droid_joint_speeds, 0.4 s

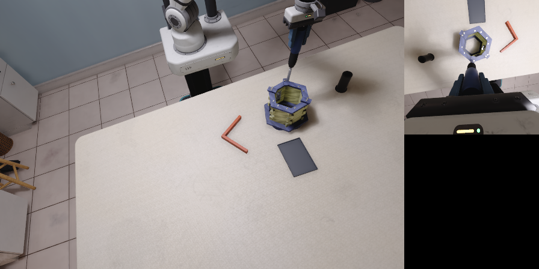R joints -46 19 100 -6 63 48, 427 342 322, 5 -8 -99, 1 -100 9, 34. Torso joints 515. Base. Camera 1062 -42 937, -53 -2 -85, 23 96 -17

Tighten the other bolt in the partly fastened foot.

[-0.20, 0.18, -0.21, -0.25, 0.24, 0.29, 0.82, 0.000, 0.000, 0.000, 0.000]
